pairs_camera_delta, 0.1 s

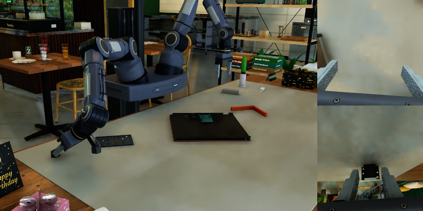R -349 161 1197, -64 57 51, -43 27 -86, 38. L 362 -179 1879, -1 95 30, -66 22 -72, 110. Base. Camera 546, 1 -95 -30

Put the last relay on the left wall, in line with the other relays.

R: position x=-9 y=+6 z=+8 rotation rx=-0.4 ry=+0.5 rz=+0.2 | L: position x=+0 y=+0 z=+0 rotation rx=-0.1 ry=+0.3 rz=+0.4 | base forward=+0 left=+0 turn_left=+0.0
